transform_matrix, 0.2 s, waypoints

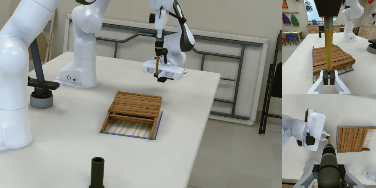R 461 215 340, 0 1 -100, 11 -99 -1, 37. L 462 227 146, -20 -98 -8, -98 20 0, 3. Camera 830 -1692 751, -21 92 -34, 97 25 8
right matrix: 0.993 0.115 0.001 0.461 0.115 -0.993 0.005 0.215 0.002 -0.005 -1.000 0.340; gripper: 0.037
left matrix: -0.012 -0.979 -0.203 0.462 -0.077 0.203 -0.976 0.227 0.997 0.003 -0.077 0.146; gripper: 0.003

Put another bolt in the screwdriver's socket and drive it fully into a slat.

right matrix: 0.994 0.113 0.002 0.461 0.113 -0.994 0.004 0.215 0.003 -0.004 -1.000 0.337; gripper: 0.001
left matrix: -0.012 -0.979 -0.205 0.462 -0.070 0.205 -0.976 0.227 0.998 0.003 -0.071 0.146; gripper: 0.005
